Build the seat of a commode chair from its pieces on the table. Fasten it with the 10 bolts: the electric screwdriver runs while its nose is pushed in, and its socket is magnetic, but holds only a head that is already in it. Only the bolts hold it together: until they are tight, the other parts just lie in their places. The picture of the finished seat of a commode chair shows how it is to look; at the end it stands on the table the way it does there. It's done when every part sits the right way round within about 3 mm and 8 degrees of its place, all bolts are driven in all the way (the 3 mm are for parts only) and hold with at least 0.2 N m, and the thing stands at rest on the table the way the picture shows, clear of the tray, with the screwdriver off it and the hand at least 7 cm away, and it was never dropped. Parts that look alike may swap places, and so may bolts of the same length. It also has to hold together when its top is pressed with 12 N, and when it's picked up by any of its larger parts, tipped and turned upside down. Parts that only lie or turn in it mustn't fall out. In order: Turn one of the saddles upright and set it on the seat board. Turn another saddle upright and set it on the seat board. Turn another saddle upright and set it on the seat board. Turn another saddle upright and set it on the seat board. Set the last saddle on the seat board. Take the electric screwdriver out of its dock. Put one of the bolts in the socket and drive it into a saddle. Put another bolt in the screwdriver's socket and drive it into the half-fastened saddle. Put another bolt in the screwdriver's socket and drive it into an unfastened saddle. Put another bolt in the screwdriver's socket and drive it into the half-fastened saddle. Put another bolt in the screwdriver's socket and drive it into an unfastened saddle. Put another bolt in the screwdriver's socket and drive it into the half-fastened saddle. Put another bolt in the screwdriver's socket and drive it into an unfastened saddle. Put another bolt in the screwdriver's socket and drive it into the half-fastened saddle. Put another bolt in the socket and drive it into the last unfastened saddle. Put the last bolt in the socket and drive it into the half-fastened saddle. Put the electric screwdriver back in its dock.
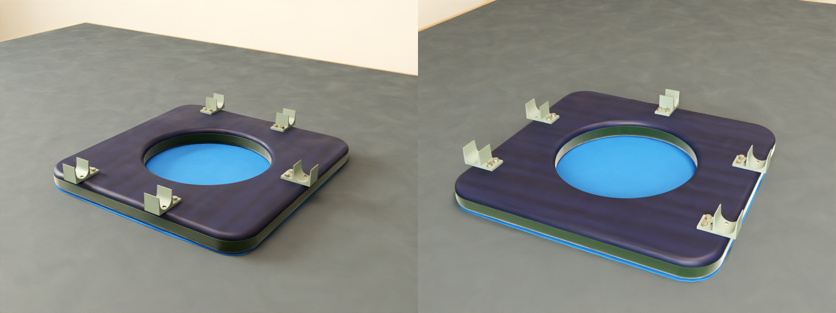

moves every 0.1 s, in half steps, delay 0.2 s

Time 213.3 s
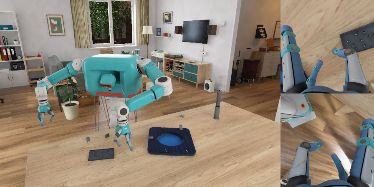C518 R332650557500600501401500484037t500475623i596500609m500526623r406500611e306601625 L472656491500600501416501446038t500525623i596500609m500474623r408500612e533580523

hold
hold
hold
hold
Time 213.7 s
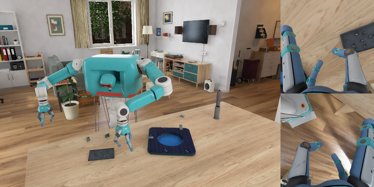C518 R332650557500600501401500484037t500475623i596500609m500526623r406500611e306601625 L472656491500600501416501446038t500525623i596500609m500474623r408500612e533580524

hold
hold
hold
hold
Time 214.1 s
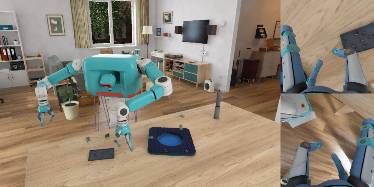C518 R332650557500600500401500484037t500475623i596500609m500526623r406500611e306601625 L473656491500600501416501446038t500525623i596500609m500474623r408500612e533580524

L498494504
L490484517500498500500
L481474531500494500500t500505500m500495500
L468478554500490500500t500507500m500493500
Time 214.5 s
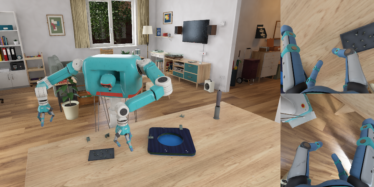C518 R332650557500600500401500484037t500475623i596500609m500526623r406500611e306601625 L472656491500600501416501446038t500525623i596500609m500474623r408500612e533580524

L455488573500486500500
L452494583500484500500
L450496584500484500500
L450496587500484500500
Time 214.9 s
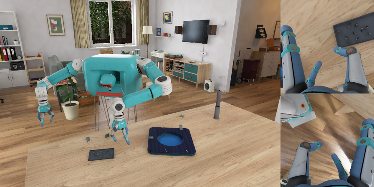C518 R332650557500600500401500484037t500475623i596500609m500526623r406500611e306601625 L466653502500600501420501440049t500531623i596500609m500469623r408500612e532579523

L449498585500484500500
L450500584500484500500
L450502584500484500500
L452508580500486500500
